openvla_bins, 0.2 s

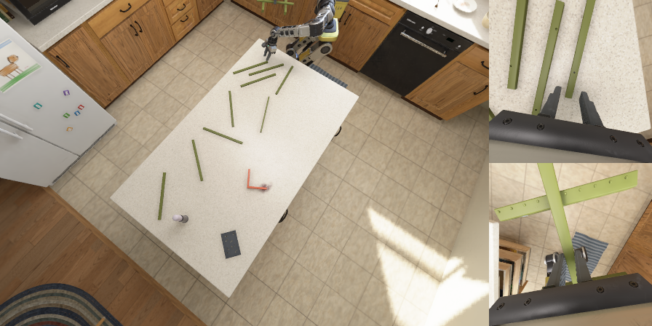R 256 -1352 1703, -3 29 96, 9 -95 29, 17. L 174 -848 1630, -22 36 91, -41 -88 25, 36. Base. Camera 1364, 4 -30 -95

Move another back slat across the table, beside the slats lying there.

128 128 128 128 128 128 1 128 127 124 127 129 129 83 128 128 128
